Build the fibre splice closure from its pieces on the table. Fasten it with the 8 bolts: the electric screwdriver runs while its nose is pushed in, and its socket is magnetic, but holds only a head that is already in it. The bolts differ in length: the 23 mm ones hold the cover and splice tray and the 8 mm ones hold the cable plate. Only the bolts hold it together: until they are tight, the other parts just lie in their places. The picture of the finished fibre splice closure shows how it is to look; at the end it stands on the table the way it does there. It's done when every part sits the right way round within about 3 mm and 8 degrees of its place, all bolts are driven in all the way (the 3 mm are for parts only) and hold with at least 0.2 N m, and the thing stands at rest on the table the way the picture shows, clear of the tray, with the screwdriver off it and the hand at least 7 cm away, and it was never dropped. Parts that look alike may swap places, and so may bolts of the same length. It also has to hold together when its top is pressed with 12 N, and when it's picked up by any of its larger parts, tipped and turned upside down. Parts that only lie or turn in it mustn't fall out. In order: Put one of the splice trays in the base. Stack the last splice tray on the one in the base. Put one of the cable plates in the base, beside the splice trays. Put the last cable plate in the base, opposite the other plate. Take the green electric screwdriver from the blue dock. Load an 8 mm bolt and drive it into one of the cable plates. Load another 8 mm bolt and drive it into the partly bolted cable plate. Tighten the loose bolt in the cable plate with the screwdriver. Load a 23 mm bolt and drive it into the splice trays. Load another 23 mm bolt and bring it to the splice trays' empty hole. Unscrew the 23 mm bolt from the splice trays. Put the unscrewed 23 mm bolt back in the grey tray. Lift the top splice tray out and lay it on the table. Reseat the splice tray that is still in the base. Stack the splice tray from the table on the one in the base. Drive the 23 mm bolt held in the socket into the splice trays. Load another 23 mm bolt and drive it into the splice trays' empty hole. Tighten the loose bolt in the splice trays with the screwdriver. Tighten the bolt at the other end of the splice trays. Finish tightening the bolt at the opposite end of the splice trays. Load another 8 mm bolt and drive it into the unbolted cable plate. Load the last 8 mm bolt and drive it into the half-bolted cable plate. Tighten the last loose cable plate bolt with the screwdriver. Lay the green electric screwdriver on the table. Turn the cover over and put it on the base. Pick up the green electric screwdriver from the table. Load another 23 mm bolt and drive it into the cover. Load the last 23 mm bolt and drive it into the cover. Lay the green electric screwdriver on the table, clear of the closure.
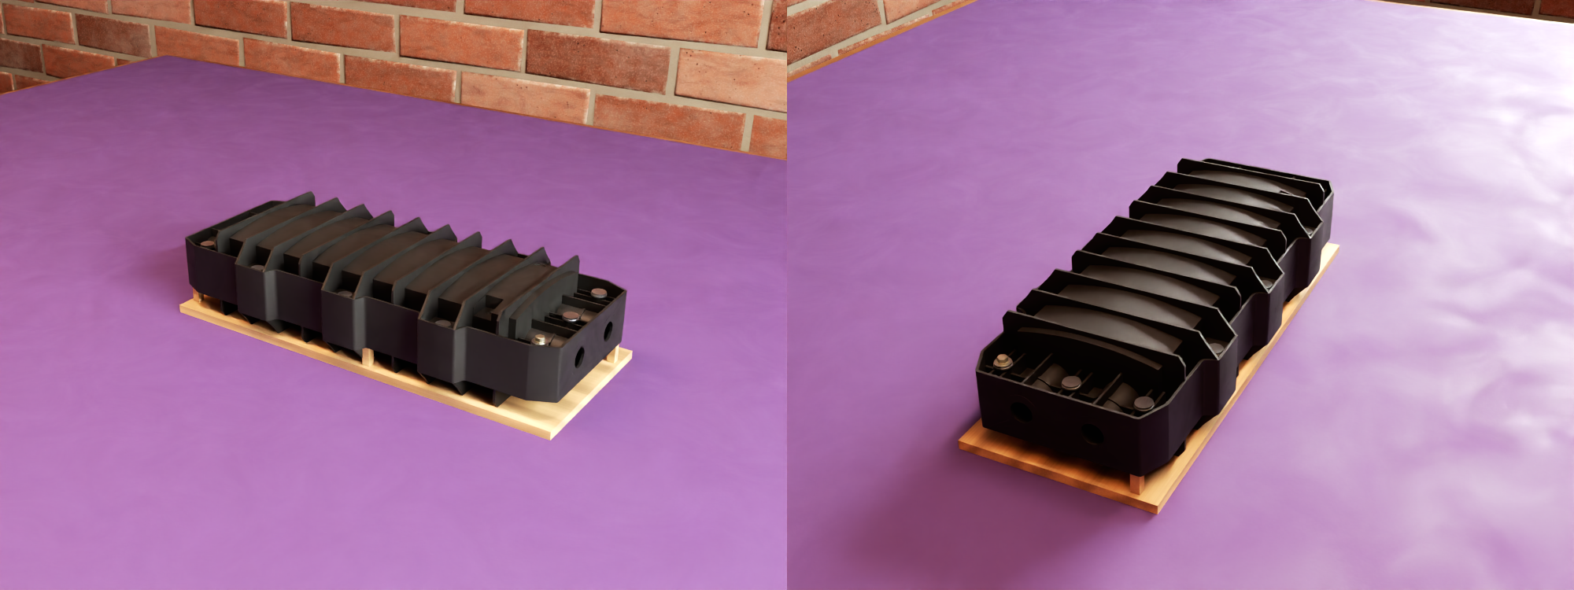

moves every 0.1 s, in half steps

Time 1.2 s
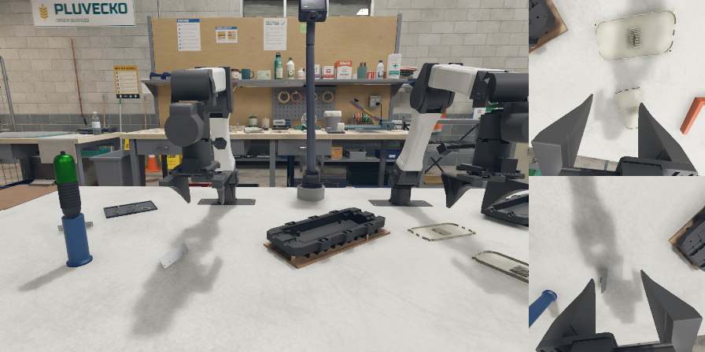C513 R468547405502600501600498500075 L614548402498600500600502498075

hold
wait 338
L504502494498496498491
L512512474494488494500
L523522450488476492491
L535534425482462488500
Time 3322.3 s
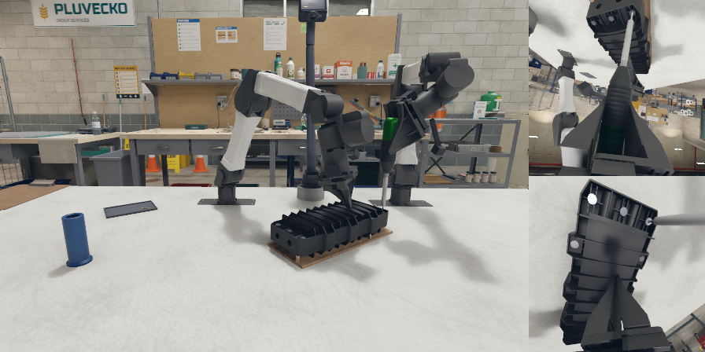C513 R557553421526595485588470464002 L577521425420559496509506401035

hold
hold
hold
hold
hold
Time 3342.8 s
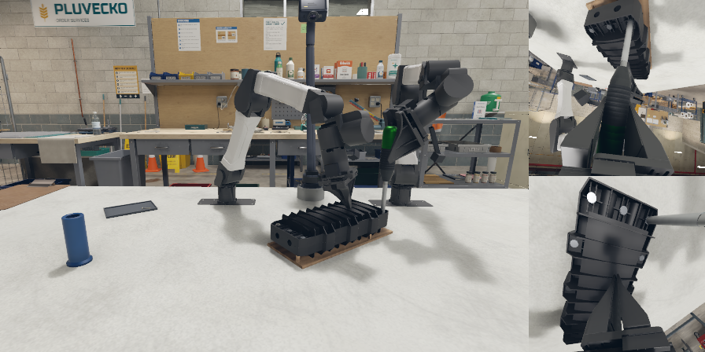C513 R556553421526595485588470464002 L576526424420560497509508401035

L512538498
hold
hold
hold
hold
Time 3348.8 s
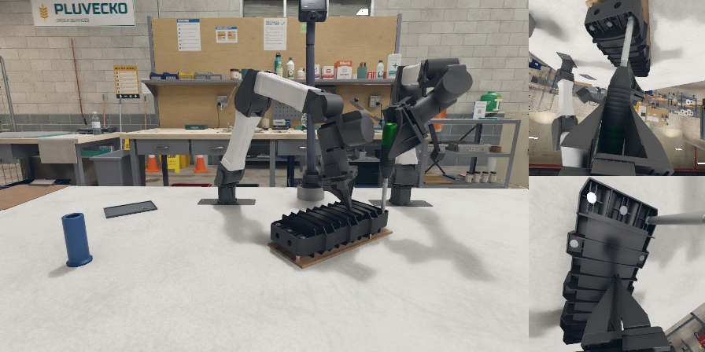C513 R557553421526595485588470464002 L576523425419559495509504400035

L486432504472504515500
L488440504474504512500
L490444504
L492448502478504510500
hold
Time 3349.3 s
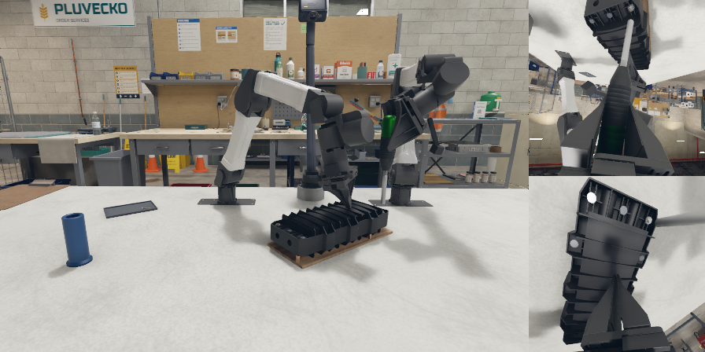C513 R557553421526595485588470464002 L576520427418557492509498400035

hold
L490458498
hold
hold
hold
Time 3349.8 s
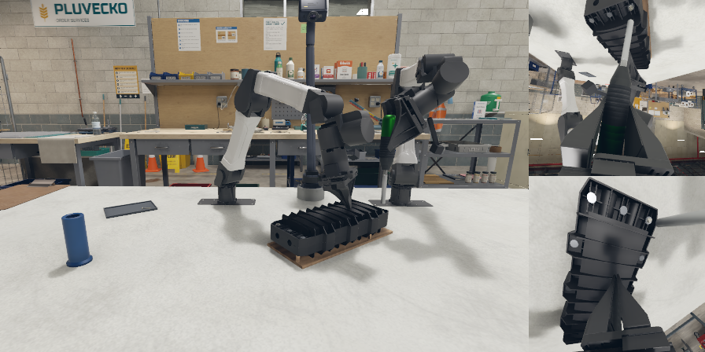C513 R557553421526595485588470464002 L577519427418557492509498400035

hold
hold
hold
hold
hold
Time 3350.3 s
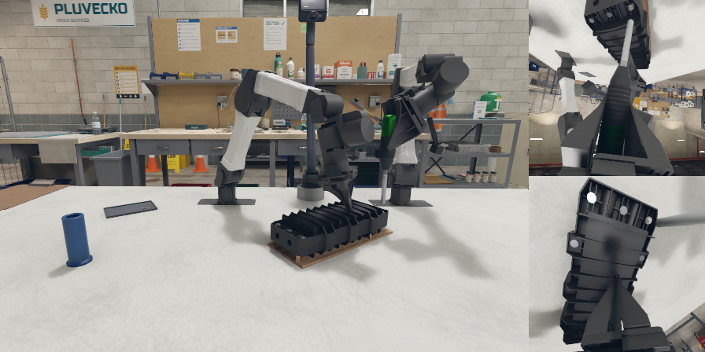C513 R557553421526595485588470464002 L577519427418557492509498400035

hold
hold
hold
hold
hold
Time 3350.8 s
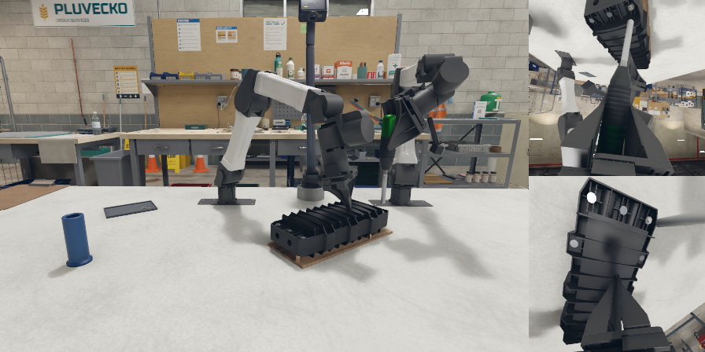C513 R557553421526595485588470464002 L577519427418557492509498400035

hold
hold
hold
hold
hold
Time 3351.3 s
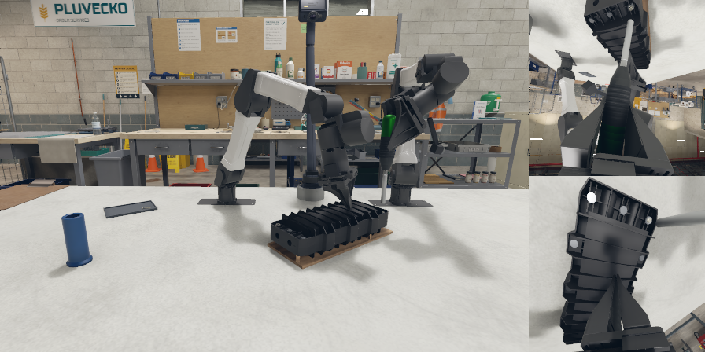C513 R557553421526595485588470464002 L577519427418557492509498400035

hold
hold
hold
hold
hold
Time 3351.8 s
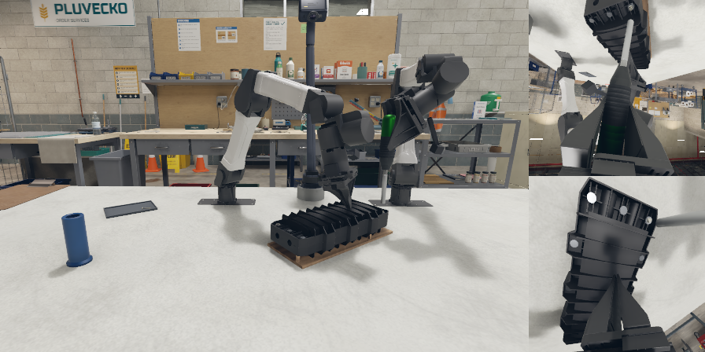C513 R557553421526595485588470464002 L577519427418557492509498400035

hold
hold
hold
hold
hold
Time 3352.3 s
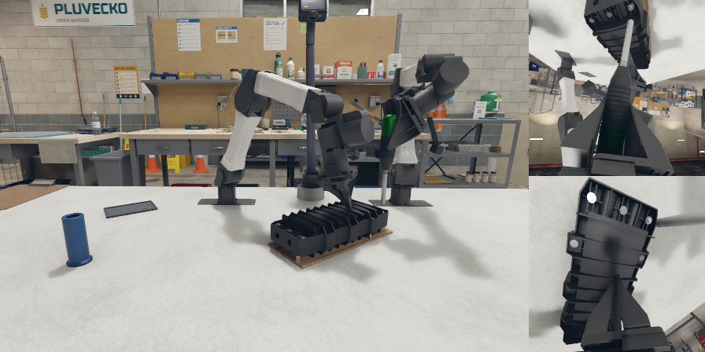C513 R557553421526595485588470464002 L577519427418557492509498400035

hold
hold
hold
hold
hold
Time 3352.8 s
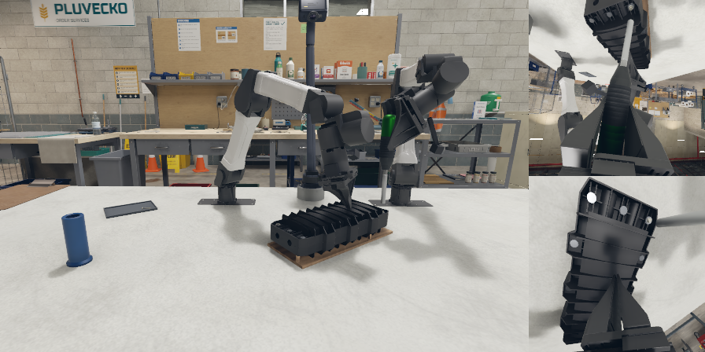C513 R557553421526595485588470464002 L577519427418557492509498400035

hold
hold
hold
hold
hold
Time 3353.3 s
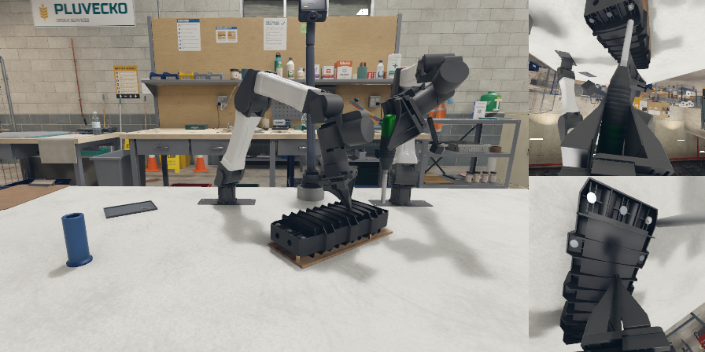C513 R557553421526595485588470464002 L577519427418557492509498400035

hold
hold
hold
hold
hold
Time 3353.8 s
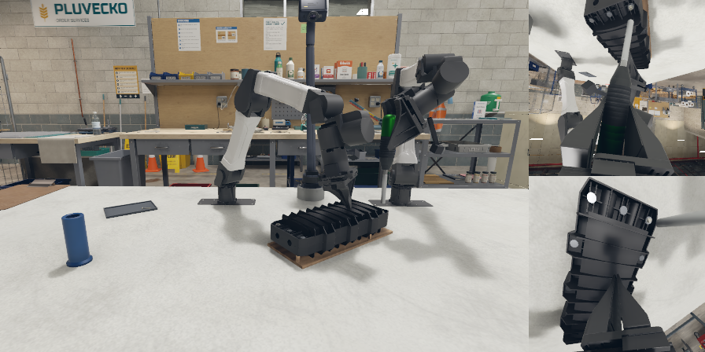C513 R557553421526595485588470464002 L577519427418557492509498400035

hold
hold
hold
hold
hold
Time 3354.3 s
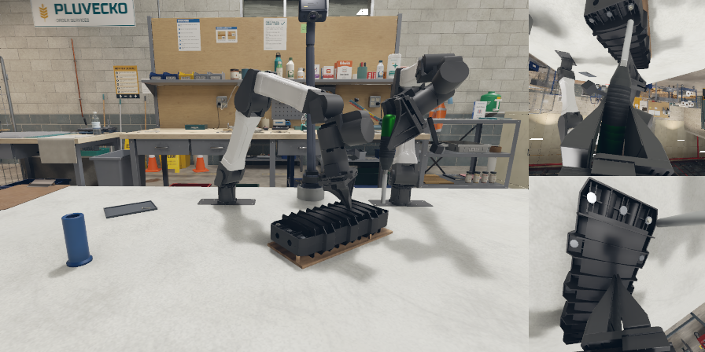C513 R557553421526595485588470464002 L577519427418557492509498400035

hold
hold
hold
hold
hold
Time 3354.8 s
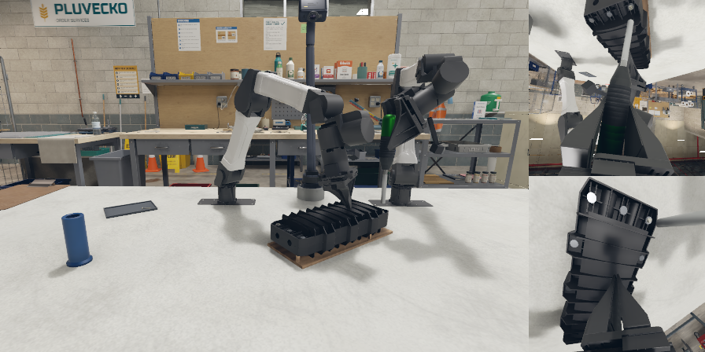C513 R557553421526595485588470464002 L577519427418557492509498400035

hold
hold
hold
hold
hold
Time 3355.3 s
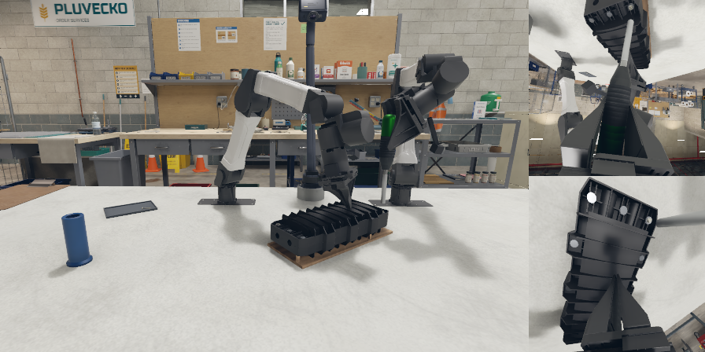C513 R557553421526595485588470464002 L577519427418557492509498400035

hold
hold
hold
hold
hold
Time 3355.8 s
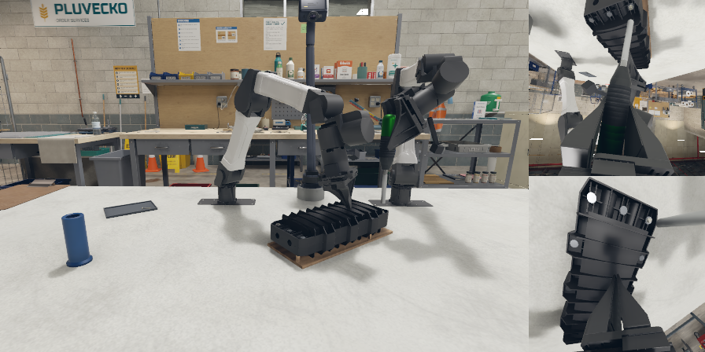C513 R557553421526595485588470464002 L576519427418557492509498400035

hold
hold
hold
hold
hold
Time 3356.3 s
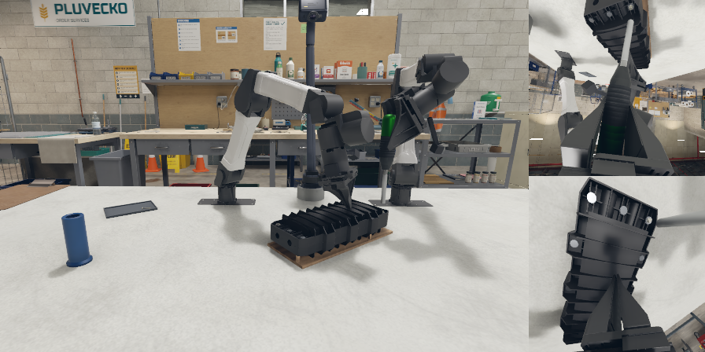C513 R557553421526595485588470464002 L576519427418557492509498400035

hold
hold
hold
hold
hold
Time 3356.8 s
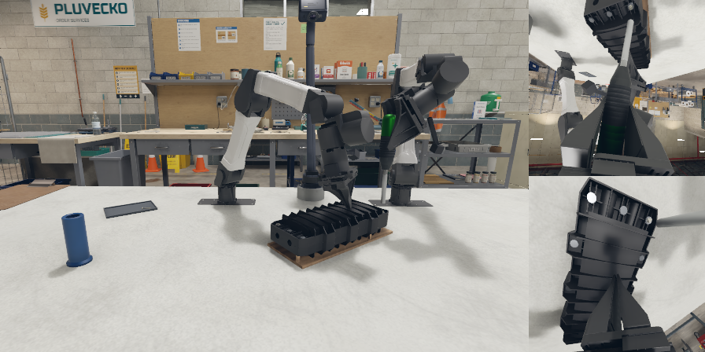C513 R557553421526595485588470464002 L576519427418557491509498400035

hold
hold
hold
hold
hold
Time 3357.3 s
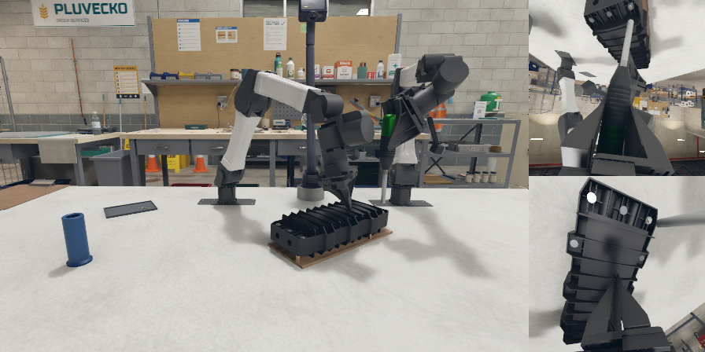C513 R557553421526595485588470464002 L576519427418557491509498400035

hold
hold
hold
hold
hold
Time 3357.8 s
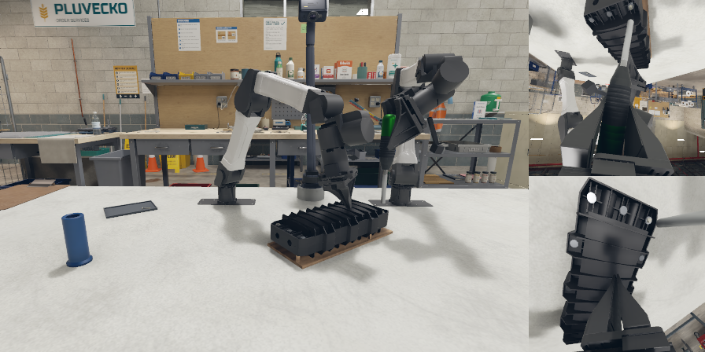C513 R557553421526595485588470464002 L576519427418557491509498400035

hold
hold
hold
hold
hold
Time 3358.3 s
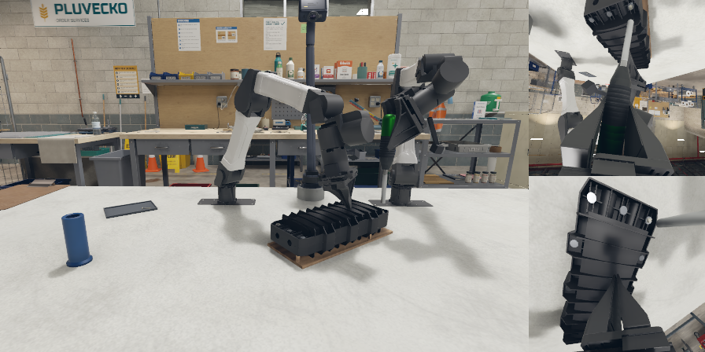C513 R557553421526595485588470464002 L576519427418557491509498400035

hold
hold
hold
hold
hold
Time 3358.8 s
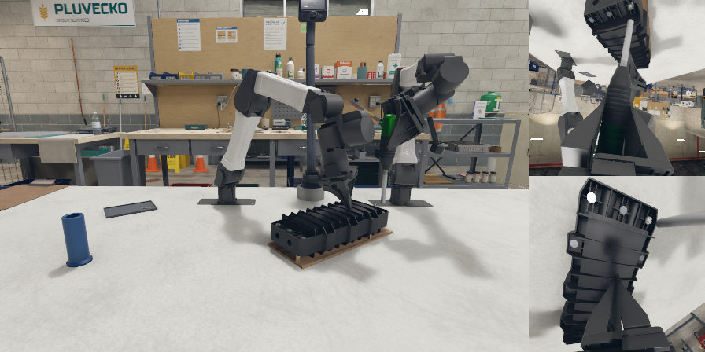C513 R557553421526595485588470464002 L576519427418557491509498400035

hold
hold
hold
hold
hold
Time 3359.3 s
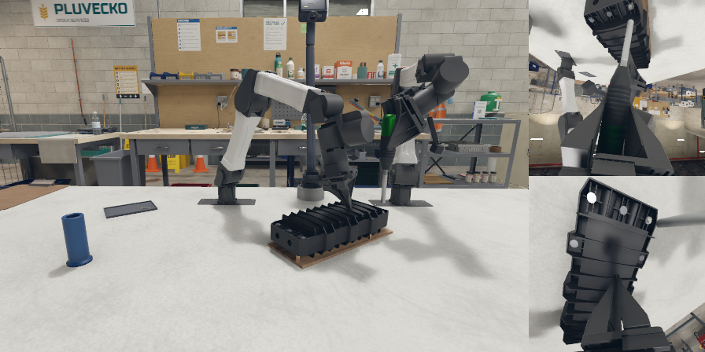C513 R557553421526595485588470464002 L576519427418557491509498400035

hold
hold
hold
hold
hold
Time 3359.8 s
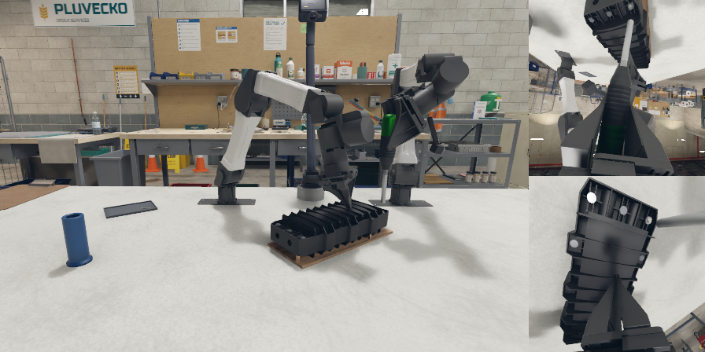C513 R557553421526595485588470464002 L576519427418557491509498400035

hold
hold
hold
hold
hold
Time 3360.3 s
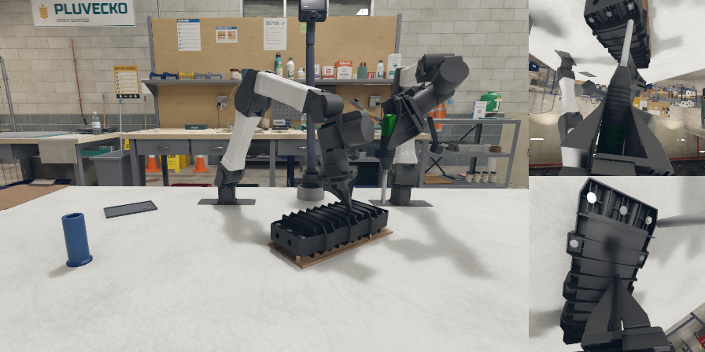C513 R557553421526595485588470464002 L576519427418557491509497400035

hold
hold
hold
hold
hold
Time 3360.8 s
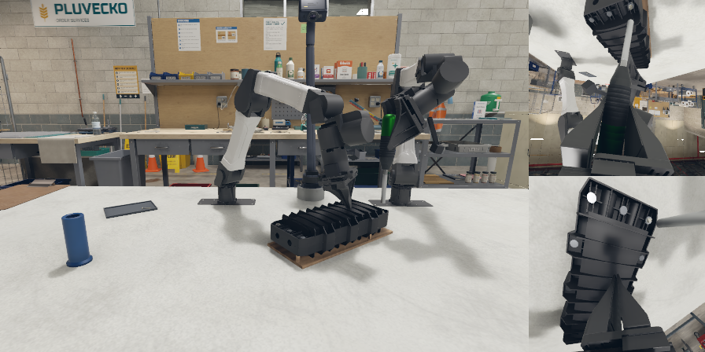C513 R557553421526595485588470464002 L576519427418557491509497400035

hold
hold
hold
hold
hold
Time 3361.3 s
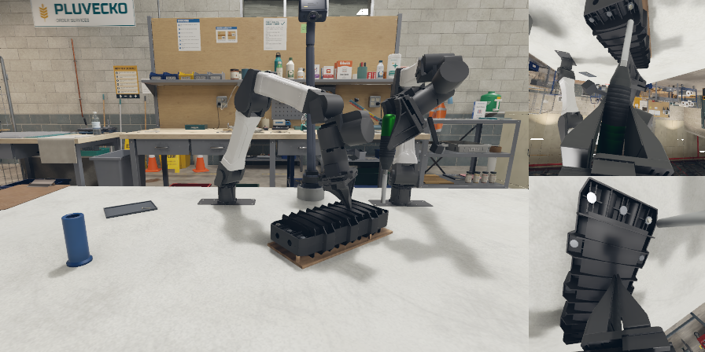C513 R557553421526595485588470464002 L576519427418557491509497400035

hold
hold
hold
hold
hold
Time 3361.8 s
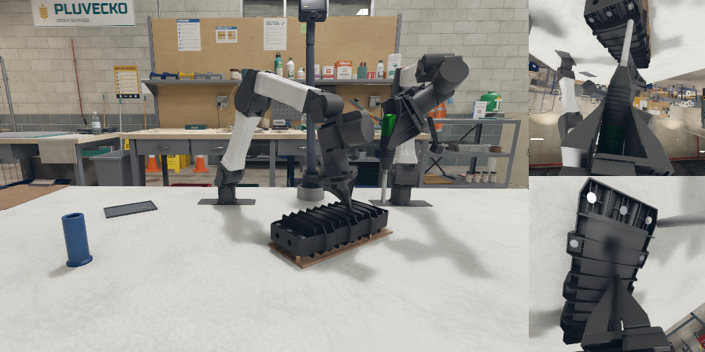C513 R557553421526595485588470464002 L576519427418557491509497400035

hold
hold
hold
hold
hold
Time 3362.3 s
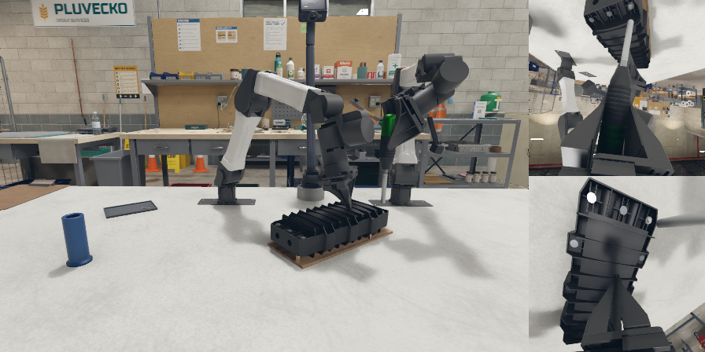C513 R557553421526595485588470464002 L576519427418557491509497400035

hold
hold
hold
hold
hold
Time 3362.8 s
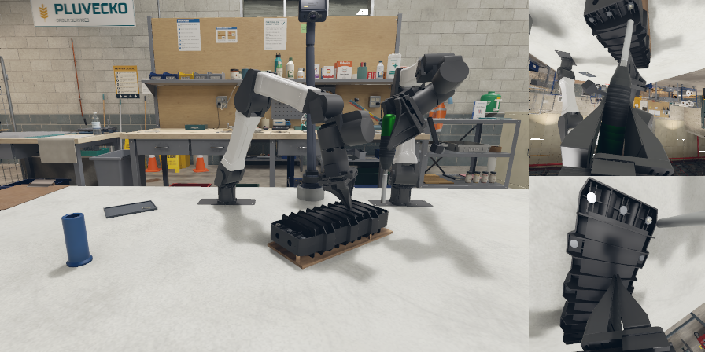C513 R557553421526595485588470464002 L576519427418557491509497400035

hold
hold
hold
hold
hold
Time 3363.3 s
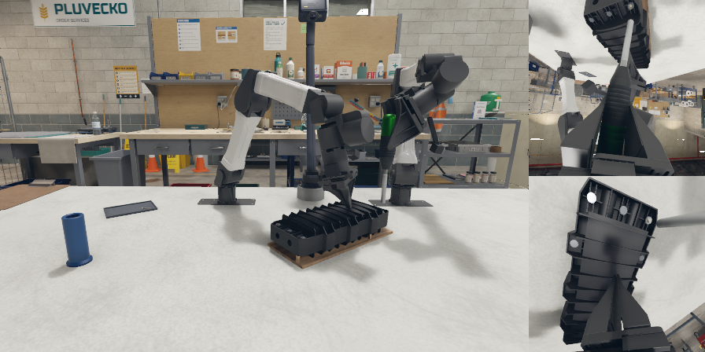C513 R557553421526595485588470464002 L576519427418557491509497400035

hold
hold
hold
hold
hold
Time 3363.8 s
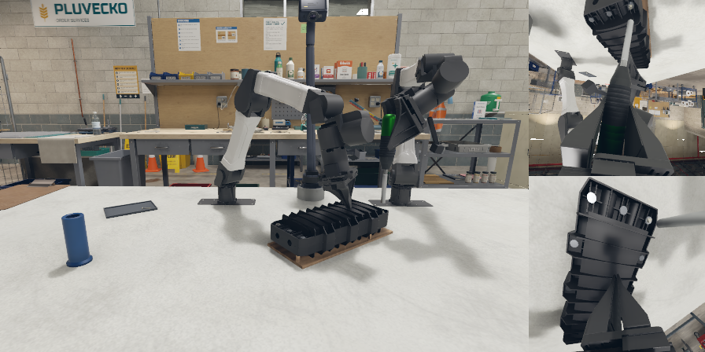C513 R557553421526595485588470464002 L576519427418557491509497400035

hold
hold
hold
hold
hold
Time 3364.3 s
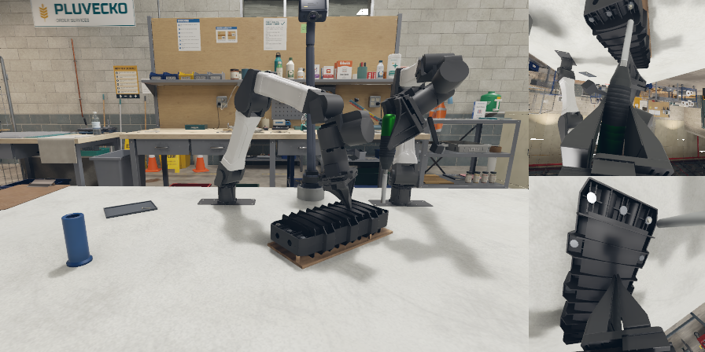C513 R557553421526595485588470464002 L576519427418557491509497400035

hold
hold
hold
hold
hold
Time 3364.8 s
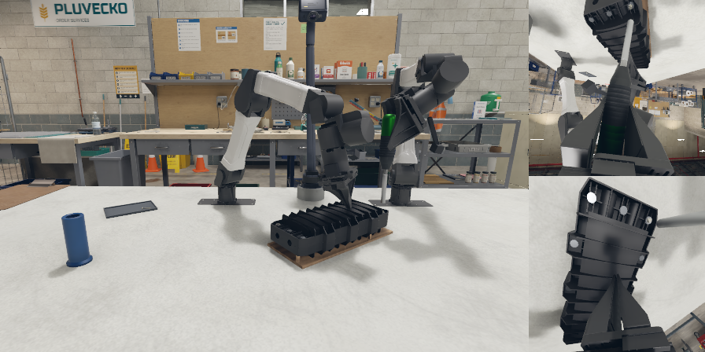C513 R557553421526595485588470464002 L576519427418557491509497400035

hold
hold
hold
hold
hold
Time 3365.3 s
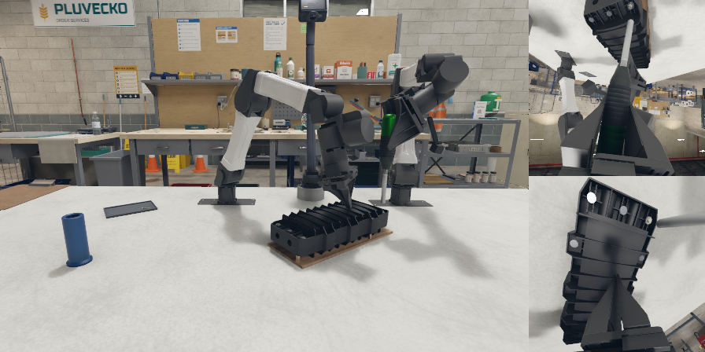C513 R557553421526595485588470464002 L576519427418557491509497400035

hold
hold
hold
hold
hold
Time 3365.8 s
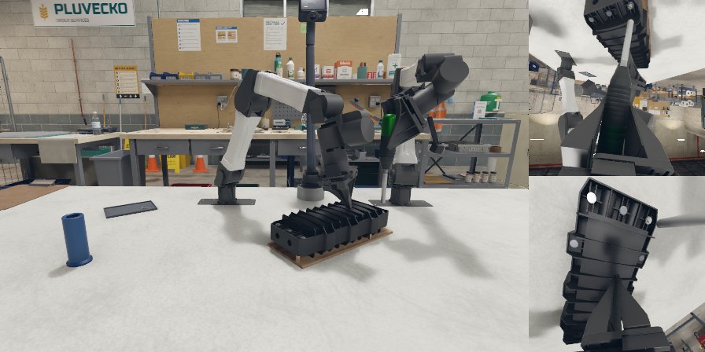C513 R557553421526595485588470464002 L576519427418557491509497400035

hold
hold
hold
hold
hold
